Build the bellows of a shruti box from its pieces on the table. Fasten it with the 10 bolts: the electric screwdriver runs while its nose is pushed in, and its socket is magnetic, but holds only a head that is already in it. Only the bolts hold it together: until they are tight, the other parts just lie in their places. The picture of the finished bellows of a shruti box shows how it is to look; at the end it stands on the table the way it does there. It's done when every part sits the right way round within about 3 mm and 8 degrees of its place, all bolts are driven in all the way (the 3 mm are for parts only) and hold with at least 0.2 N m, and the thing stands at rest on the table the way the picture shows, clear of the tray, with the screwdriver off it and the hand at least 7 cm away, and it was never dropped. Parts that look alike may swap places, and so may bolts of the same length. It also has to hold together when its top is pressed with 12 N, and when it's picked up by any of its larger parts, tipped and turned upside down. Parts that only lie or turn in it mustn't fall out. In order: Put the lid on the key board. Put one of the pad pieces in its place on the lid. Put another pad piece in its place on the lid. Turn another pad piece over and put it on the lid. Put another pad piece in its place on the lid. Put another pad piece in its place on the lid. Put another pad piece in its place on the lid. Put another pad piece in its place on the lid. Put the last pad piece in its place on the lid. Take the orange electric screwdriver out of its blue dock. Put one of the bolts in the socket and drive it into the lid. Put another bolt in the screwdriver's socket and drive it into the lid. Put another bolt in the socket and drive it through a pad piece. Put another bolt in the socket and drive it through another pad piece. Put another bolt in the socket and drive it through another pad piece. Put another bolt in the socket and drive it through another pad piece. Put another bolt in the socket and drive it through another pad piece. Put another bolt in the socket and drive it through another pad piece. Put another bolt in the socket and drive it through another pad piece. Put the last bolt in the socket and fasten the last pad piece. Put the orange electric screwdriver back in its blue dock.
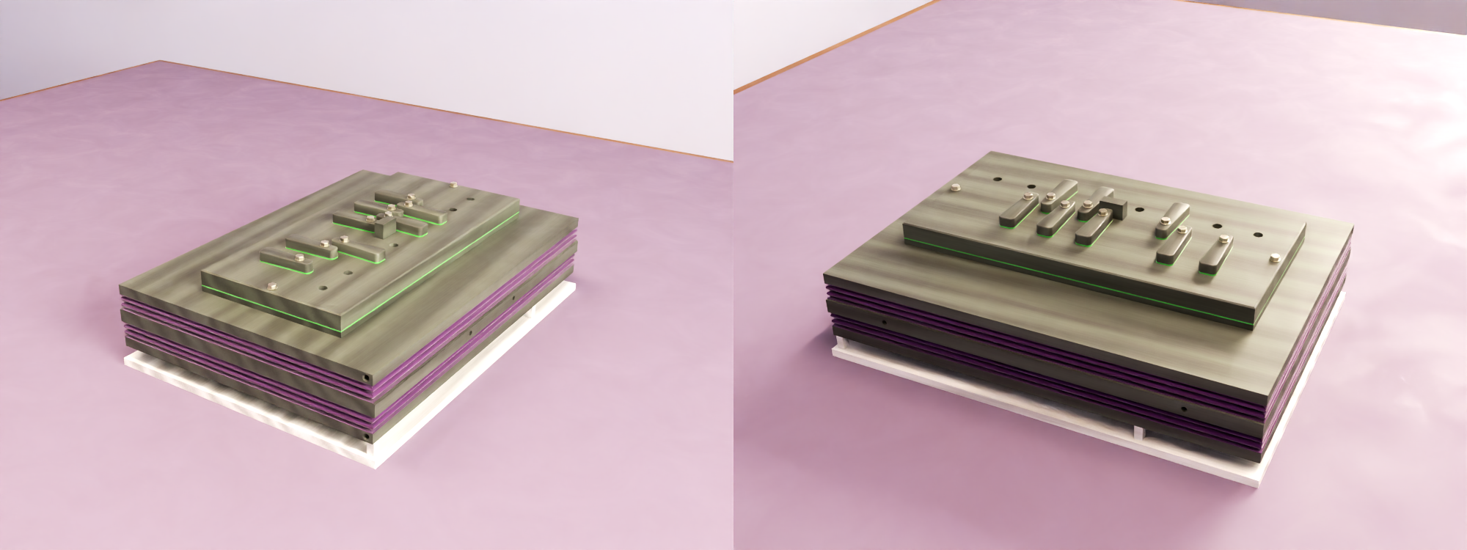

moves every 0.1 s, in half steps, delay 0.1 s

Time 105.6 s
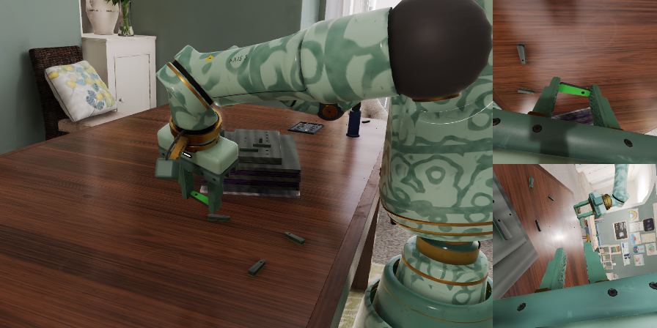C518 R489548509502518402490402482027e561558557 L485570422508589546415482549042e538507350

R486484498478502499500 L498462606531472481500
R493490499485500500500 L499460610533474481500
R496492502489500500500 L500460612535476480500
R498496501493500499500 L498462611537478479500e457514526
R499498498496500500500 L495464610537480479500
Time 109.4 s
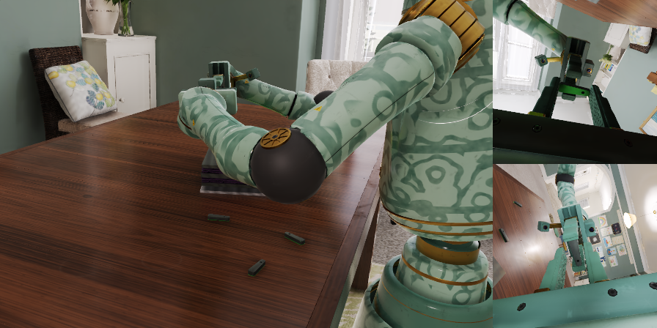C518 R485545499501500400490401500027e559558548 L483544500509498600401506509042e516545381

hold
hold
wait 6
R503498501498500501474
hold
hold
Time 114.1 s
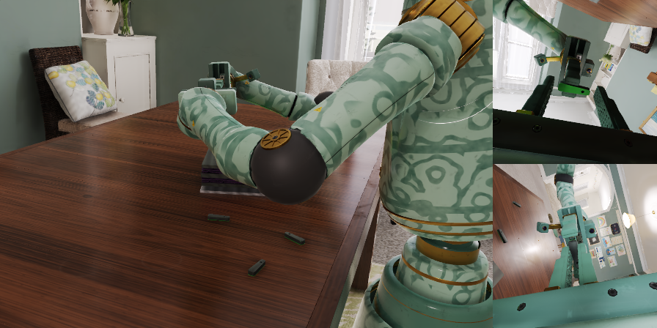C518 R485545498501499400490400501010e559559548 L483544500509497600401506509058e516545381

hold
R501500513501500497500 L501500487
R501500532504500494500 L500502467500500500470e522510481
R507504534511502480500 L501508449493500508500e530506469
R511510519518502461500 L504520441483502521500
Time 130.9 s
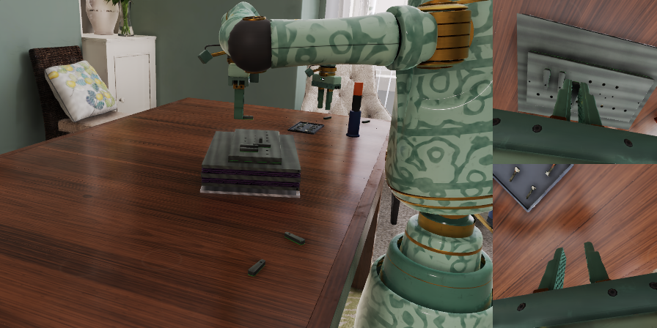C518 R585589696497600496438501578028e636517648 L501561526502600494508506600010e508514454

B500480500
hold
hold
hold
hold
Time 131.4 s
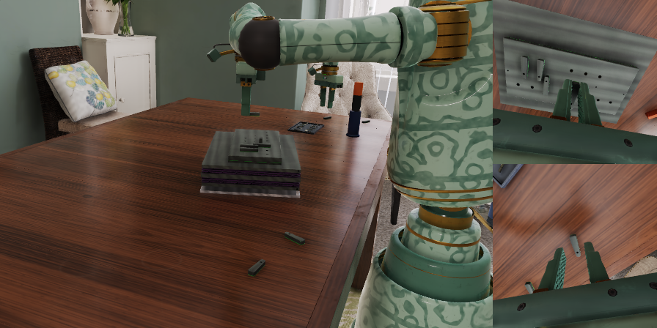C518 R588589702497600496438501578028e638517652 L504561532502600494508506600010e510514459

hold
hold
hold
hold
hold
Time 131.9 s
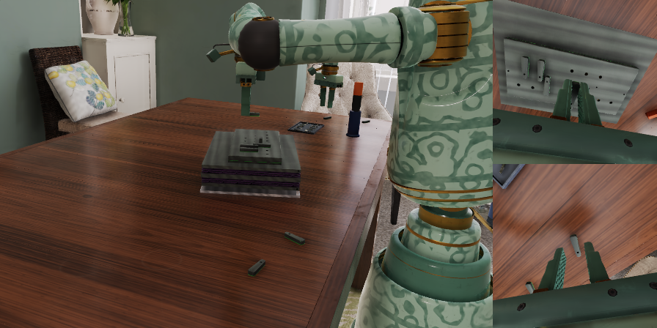C518 R588588702497600496438501578028e637517652 L504561532502600494508506600010e510514459

hold
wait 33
R502504499 L502502499
R502522499500496500500 L499514498
R502538499500494500500 L498526496
R502544499500494500500 L498534496
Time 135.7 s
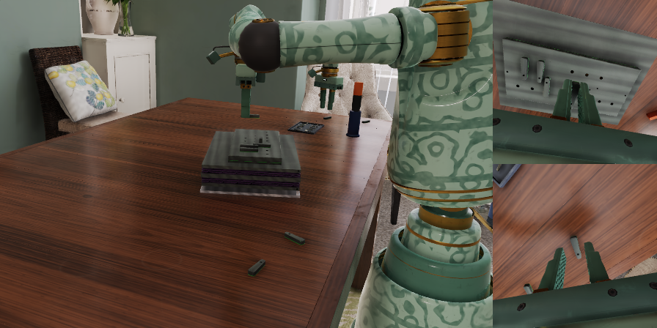C518 R588593702497600496436501577028e636519652 L504564532502600494508506600010e510516458

R504538500500496500500 L500536496
R503528501 L500536496
R503520501 L500534496
R503514501 L499528498
R503508501 L501522497
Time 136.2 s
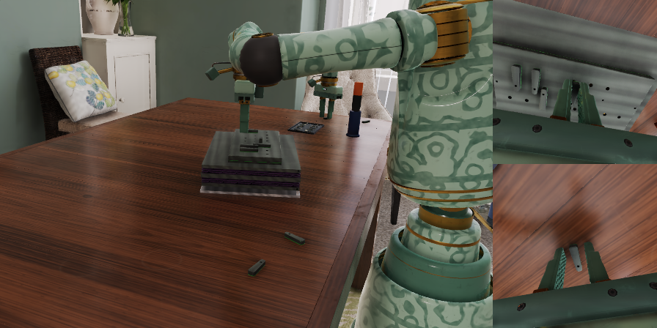C518 R589600702497600496435501576028e635522652 L503573531502600494508506600010e511522457

L502518499
R500500500 L502516499
L502510499
L504506498
L504504500
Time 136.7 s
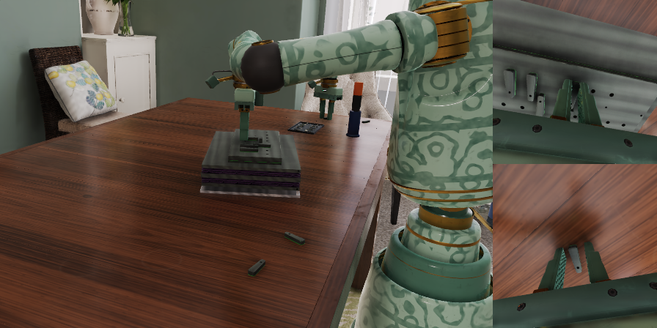C518 R589601702497600496435501576028e634522651 L504577531502600494508506600010e511524457

L503504501
hold
hold
L502500499
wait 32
R501500497500500500472 L500500500500500500515
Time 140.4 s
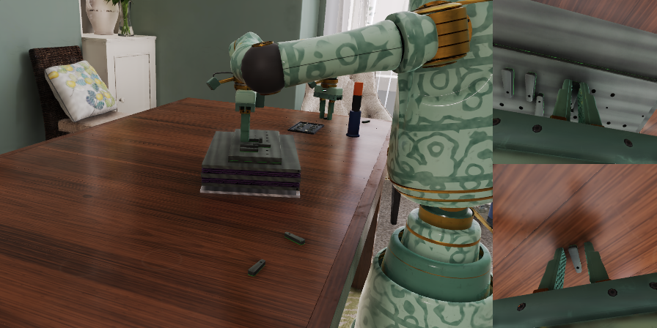C518 R589601702497600496435501576028e634522652 L504577531502600494508506600010e511524457

L500500500500500500506
hold
hold
R500496500 L502496499
R501478497500498500500 L500480500
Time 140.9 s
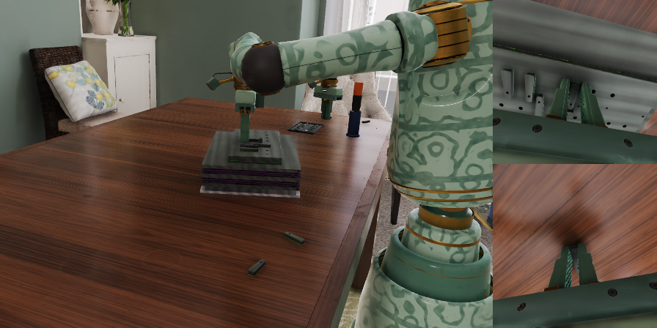C518 R589601702497600496435501576011e634522652 L504577531502600494508506600016e511524457

R499456494500496500500 L498458496500498500511
R490440469500488500500 L500448471500492500500
R481434438500478500500 L501450438500484500500e502470442
R474436418500468500500 L502464411500476500500
R468440409497464499500 L504476397500474500500
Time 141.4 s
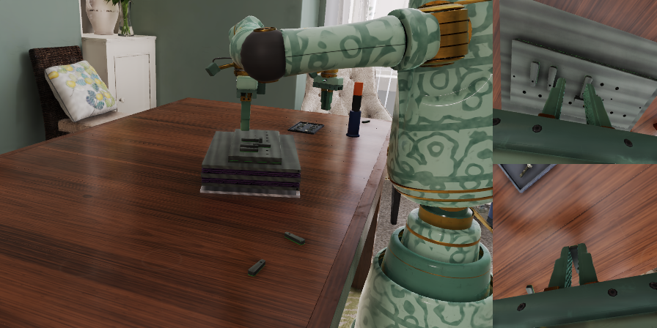C518 R585587691497600497424500565011e643515652 L504566521502600495497505600027e512517447

R464446406497464499500 L504486393499472498500
R461448404497462499500 L504492393499472498500
R459454400498462501500 L506494392499472498500
R460462397498460501500 L510494390499470498500
R461470399499460498500 L509494388497470499500
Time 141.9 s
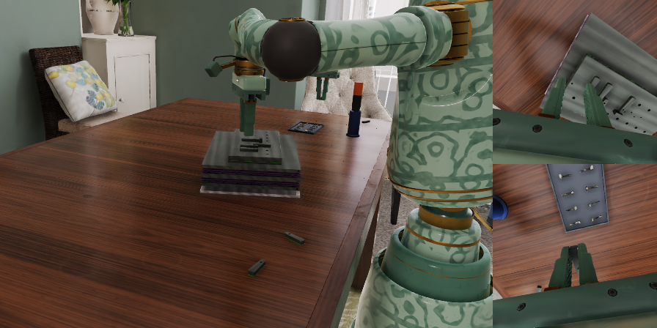C518 R574574667498600496407500536011e644513652 L504564493504600496472505596027e522513420

R461474399499458498500 L508496387498472501500
R460482397498458501500e462504504 L508500387500472500500
R460488397498458501500 L509502384499472498500
R460494397497458499500 L507504385499472498500
R458498398499458498500 L504504388497472499500
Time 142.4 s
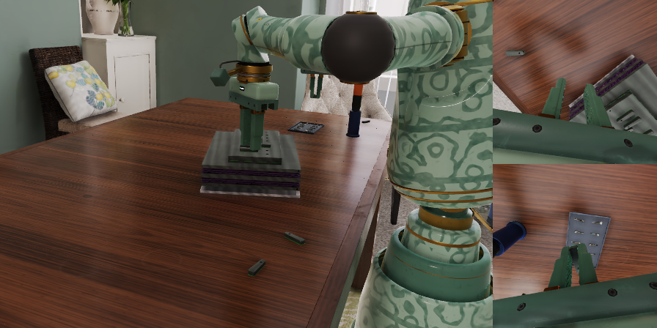C518 R563570641501600495400501498011e634515653 L505564463505600497449505586027e543510398

R458500398500460500500 L503508391498470501500
R459500396498460501500 L503514391500472500500
R460500393498458501500 L503524391500472500500
R460500393498458501500 L504534393497472499500
R459500396500458500500 L504542397497474499500
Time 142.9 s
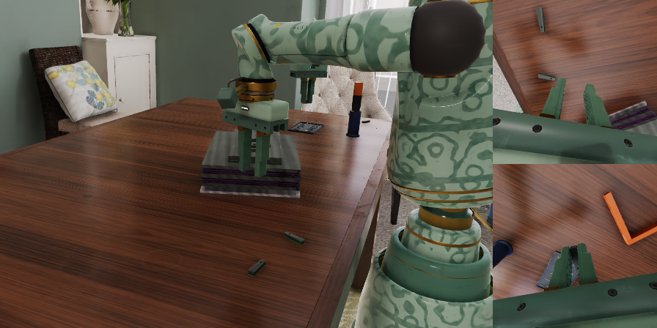C518 R552570614503600496408501461011e613519650 L505569434506600498428506569027e563505388

R460502397500460500500 L502548403500476500500
R459500396498460501500 L501552414501478502500
R458498392498458501500 L502552427498480501500
R458498394500458500500 L503542444498486501500
R458498394501458502500 L502530462500490500500
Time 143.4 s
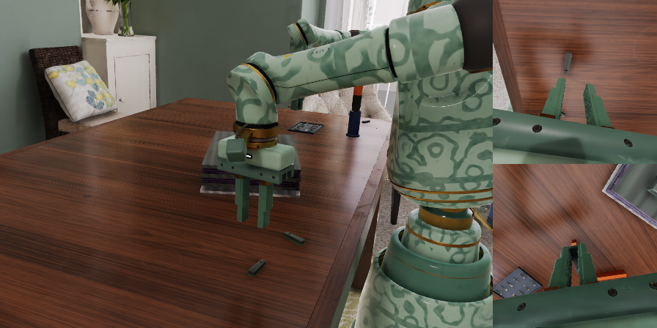C518 R540570586505600497429502430011e588522638 L505582413507600499417506555027e570503386

R460496397499460503500 L502518475501492502500
R461496399498460501500 L503512483
R461496399498458501500e434514418 L504508489498498501500
R460494397498458501500 L502504495
R460494397499460503500 L501502497500498500500
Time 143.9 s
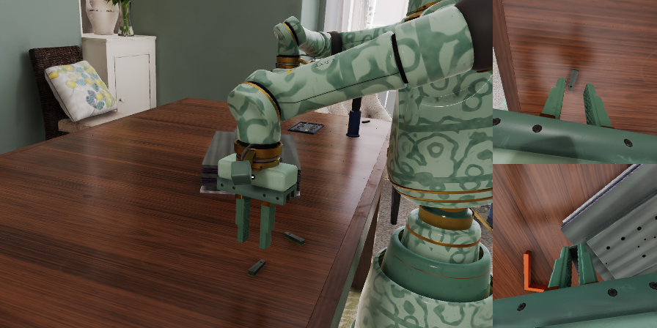C518 R530569562505600499456501410011e572523622 L506586409506600499414506551027e571503386

R459496400499460503500
R460498402499460503500
R462498407498464501500e470514404
R470506430498472501500
R478518457499482503500
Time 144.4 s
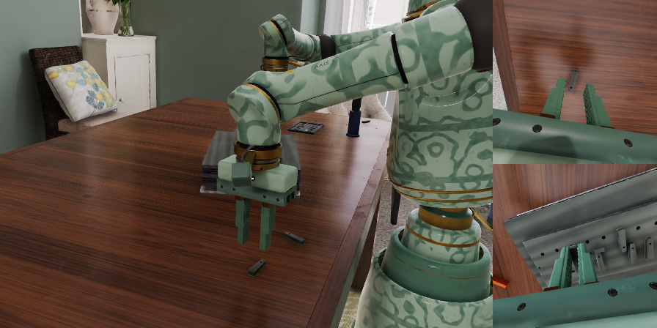C518 R518569534506600501492501400011e558526592 L506586408506600499414506551027e571503386

R488524483499490503500
R497522497
R500518504
R501512506
hold
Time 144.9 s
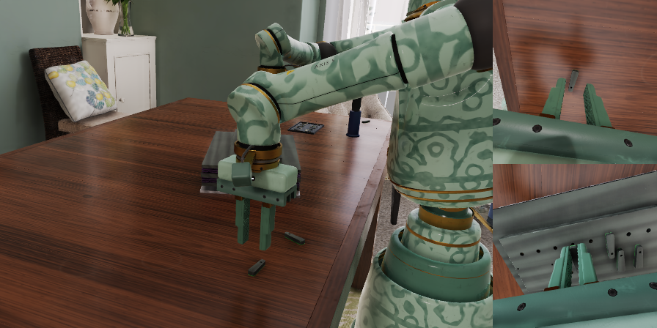C518 R517574532505600500496501400011e559530589 L506586408506600500414506551027e571503386

hold
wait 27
R503500501 L500500500
R504508505 L501516502e496510500
R507516506500498500500 L503536501500502500500
R505520502 L501544502
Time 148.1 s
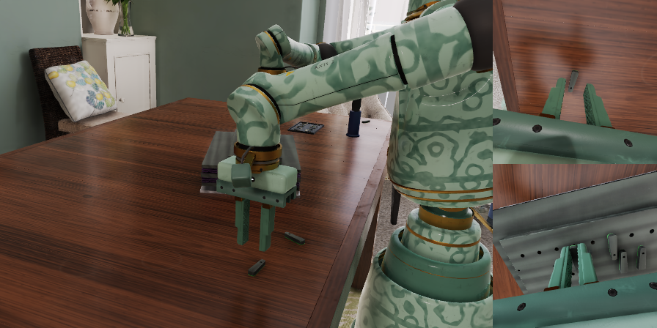C518 R517576533505600500496501400011e560531590 L506588409506600500414505551027e569504386

R502520499500498500500 L503542501500502500500
R497514499 L501532502
R496508500 L501524502
R496506500 L501516502
R497506499 L500510500
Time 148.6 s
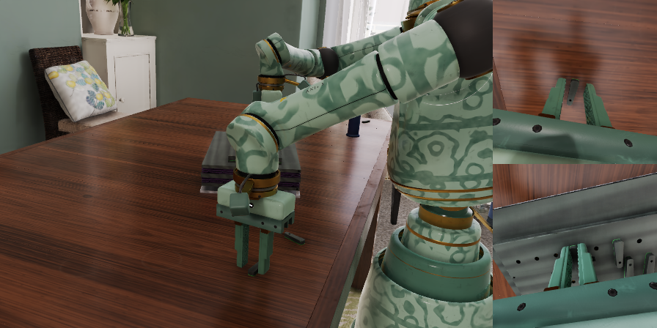C518 R517580533505600500497501400011e561534590 L506597409506600500415506552027e566506387

hold
hold
hold
hold
hold
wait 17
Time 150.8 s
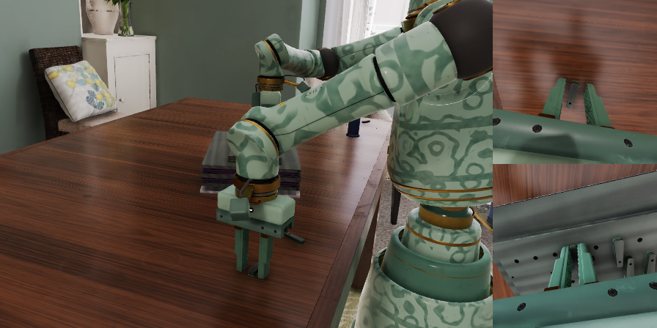C518 R516580533504600500497500400011e561534589 L506598409506600500415505552027e566506387

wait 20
R502500499
R502500499500500500515 L501500502500500500472
R502500499500500500506
R503500501
hold
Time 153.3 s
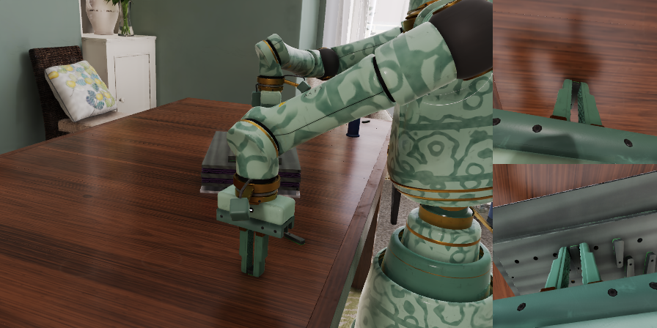C518 R517580533504600500497501400017e561534589 L506598409506600500415505552010e565506387

R501488502 L502488499
R501468502 L502468499
R502452523500508500511 L500446515500504500500
R507450558500520500500 L499432542500510500500
R510462590500532500500 L499426566500516500500
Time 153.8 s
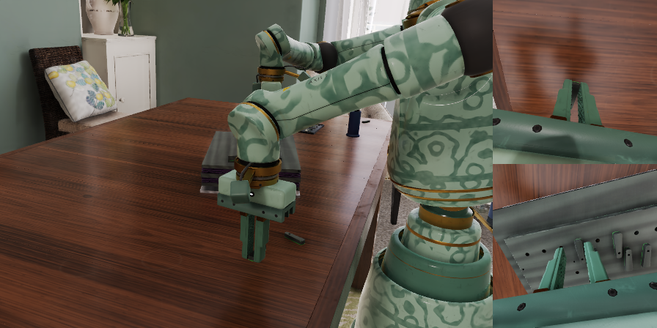C518 R517572538504600500491500400028e560528595 L506589413506600500416505555010e569504386

R510476605500538500500e524482588 L499430580499520498500
R512484609499540498500 L498440587499520498500
R515486610499542498500 L495448595500522500500
R523486608502544499500 L494456599500524500500
R533488606502544499500 L495466601502524499500
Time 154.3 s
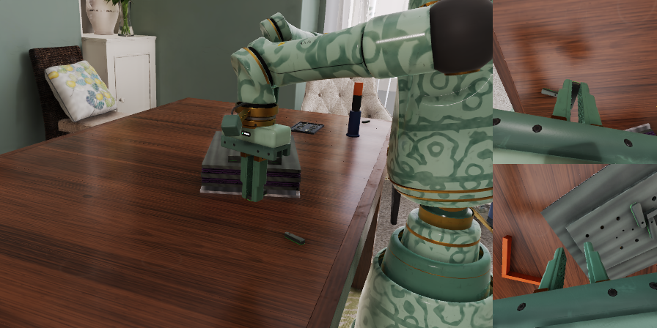C518 R521567566504600498456500410028e570523619 L505573436505600498428505570010e561505389

R539490601499542498500 L497474600502524499500
R545490598499542498500e567488575 L501480605500524500500
R549492599502544499500 L501486609500526500500
R552498600502544499500 L499492608500526500500e417518553
R554500599501542497500 L496496607500526500500
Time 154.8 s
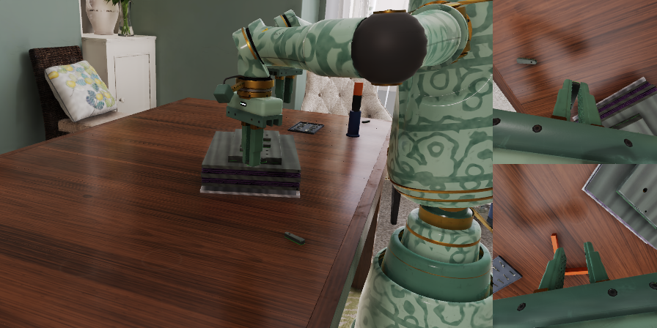C518 R534565593503600497425500434028e588519638 L505569464505600496446506584010e542511399

R559500596499542498500 L497496609500526500500
R565500596500544500500 L498498611502526499500
R569504594502542499500 L498498611502526499500
R566506593501542497500 L497496609503524501500
R563504595499542498500 L496496607501524502500
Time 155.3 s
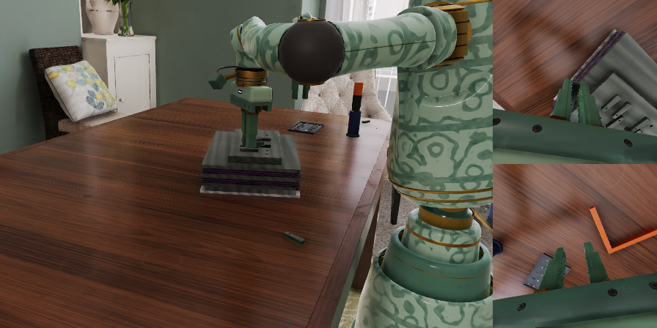C518 R551566617502600496406500467028e614517650 L505568493505600495467506594010e522514421

R563502595500542500500 L494496604501526502500
R564500594500542500500 L496496603500526500500
R563502590501542497500 L496496603502526499500
R560500589501542497500 L494496604503526501500
R559502587500542500500 L493496602503524501500
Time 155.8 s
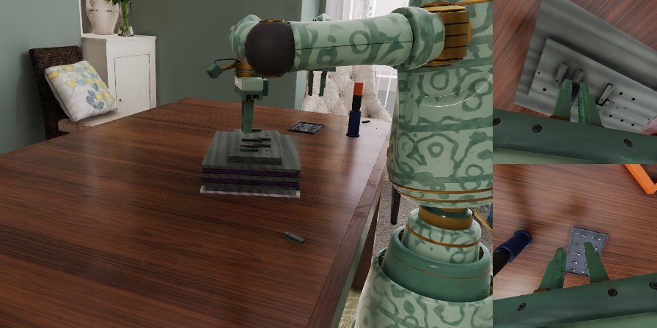C518 R566567639501600495400501501028e634513653 L504568518504600494488506599010e512515441

R561504586500542500500 L496494598501522502500e488510595
R564508587502540499500 L500500581501518502500
R567512586502540499500 L501512555503514501500
R572514582500538500500 L499518527503508501500
R578518575500538500500 L499518507
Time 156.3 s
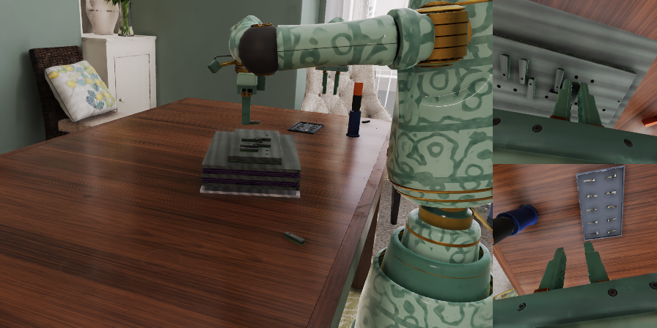C518 R585569663499600495409501541028e655508650 L504569538502600494505506600010e510518464

R580524569502536499500 L501516497
R579534563502536499500 L501514497
R579540559500534500500 L501508497
R582544555500532500500
R583544552502530499500 L502500499
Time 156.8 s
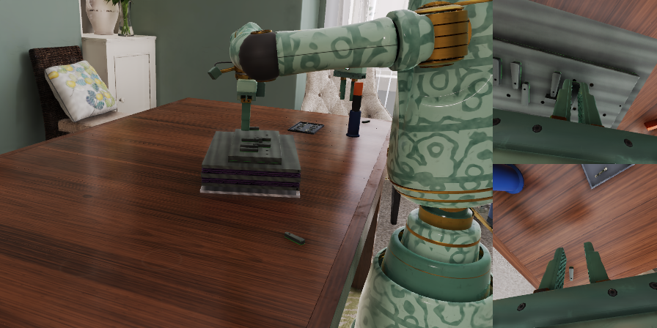C518 R606579679497600495426501567028e666503645 L504572538502600494505505600010e510520464

R581544549502530499500
R569536541501526502500
R551524530501520502500
R533514520502512499500
R522508514502508499500
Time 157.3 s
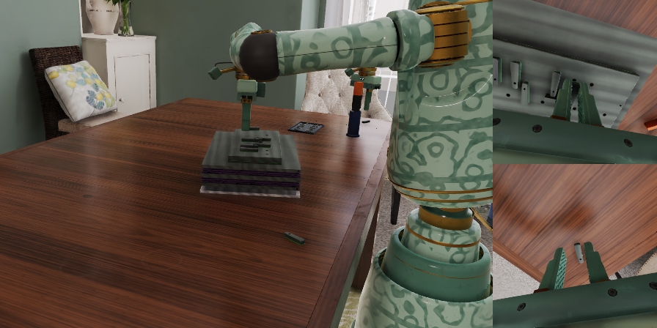C518 R622587688496600496441501581028e669501643 L504572538502600494505505600010e510520464

R516506510500506500500
R512504508500504500500
R507502506
hold
R500500500
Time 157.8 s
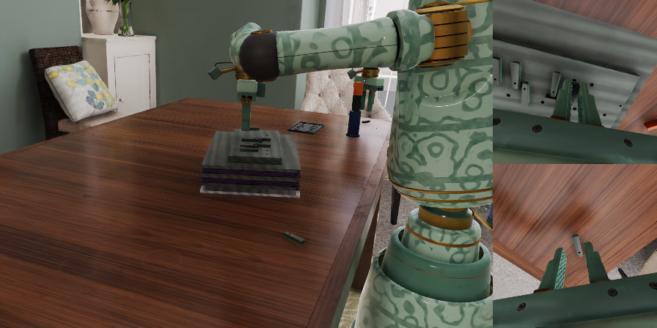C518 R625588691496600497444501583028e669502643 L504572538502600494505505600010e510520464

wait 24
R502506499 L500502500
R503524501500496500500 L501508497500498500500
R503542503500494500500 L501514497500496500500
R502546504500494500500 L501516497500496500500
R502538504500494500500 L501514497
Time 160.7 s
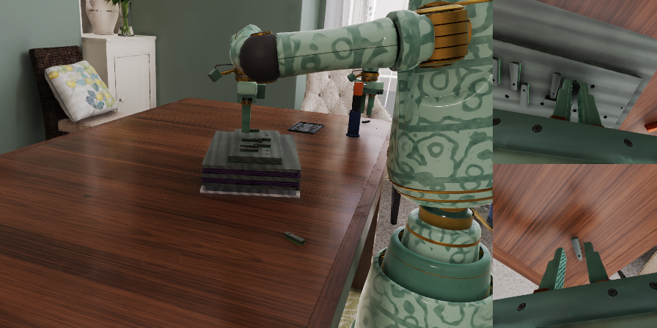C518 R625593691496600496442501582028e668503644 L504574538502600495503505600010e510521464

R500528500 L501512497
R502518499 L502512499
R501512497 L500510500
R501508497 L500506500
hold
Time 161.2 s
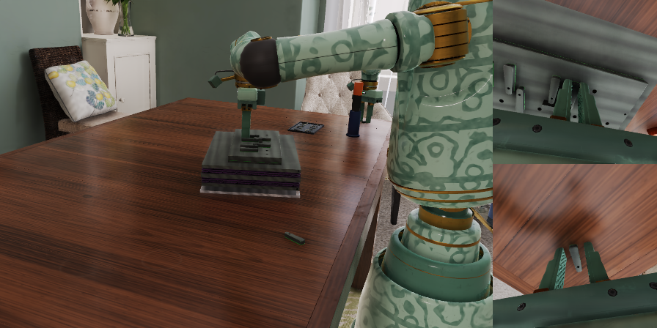C518 R625600691497600496440501580028e665505646 L504577538502600494502505600010e511523464

L502500499
hold
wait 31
R500500500500500500472 L500500500500500500514
L500500500500500500506
hold
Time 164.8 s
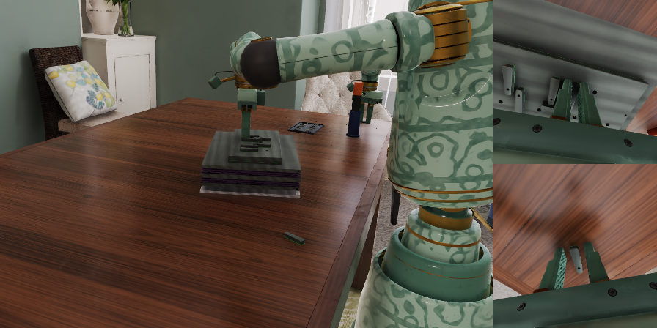C518 R625601691496600497440501580022e665505646 L504578538502600495502505600022e511523464

L502500499
R502494499 L502494499
R503474497 L499476498
R492452493500496500500 L491456491500502500511
R466438478500488500500e518492492 L472446471500510500500
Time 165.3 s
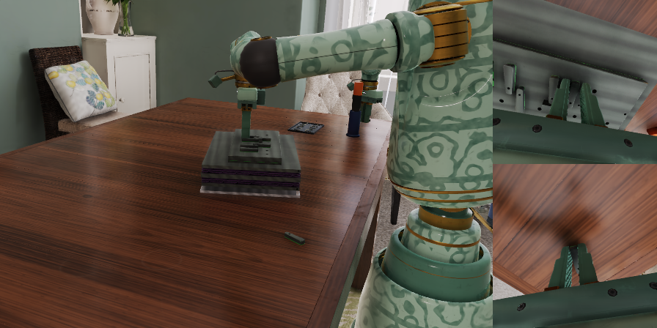C518 R625599691497600496440501580011e666504645 L504576538502600494503506600016e510522464

R441434463500478500500 L455450448500520500500e499480459
R427432456500474500500 L455462426500526500500
R425436451499472498500 L469478407499528498500
R424436449500470500500 L485484395500528500500
R423440447498470501500 L502492389500526500500
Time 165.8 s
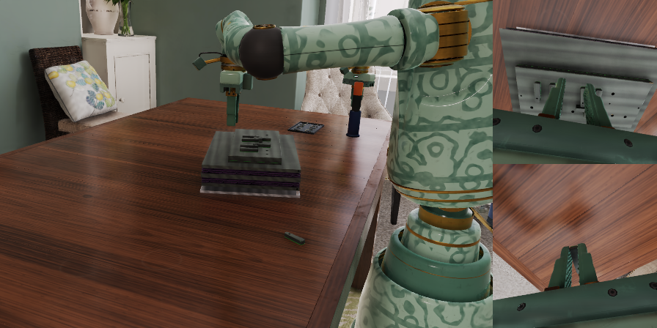C518 R609581681498600496425501566011e667504645 L495565520501600495522505597027e512517445

R422444443498468501500 L514496390498526501500
R420448440500466500500 L519498392497526499500
R424454434500466500500 L526500394497526499500
R426460428499464498500 L531502394499524498500
R428464423499462498500 L534506395499522498500
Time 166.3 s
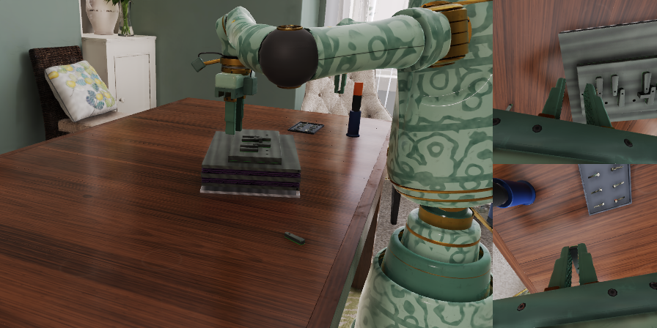C518 R590568668498600496410500543011e659506648 L499564495499600494542505590027e520516424

R426470419498462501500 L536512396499522498500
R429478416498460501500 L543518397499522498500
R430486413500458500500 L547522400497522499500
R433494410500458500500 L549530405497520499500
R436500408498460501500e418512502 L550536412500516500500
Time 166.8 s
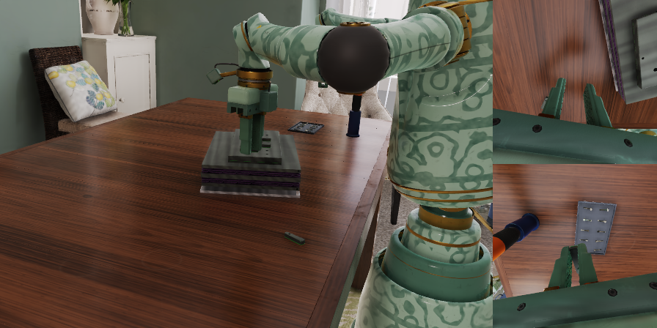C518 R569561645501600496400501504011e637512653 L510568465499600494561506579027e544512398

R441502408498458501500 L556544415500514500500
R439500409500458500500 L559550421500514500500
R435500411500458500500 L558550430499512498500
R432496412498458501500 L550544440499510498500
R432494408498458501500 L538534454500508500500
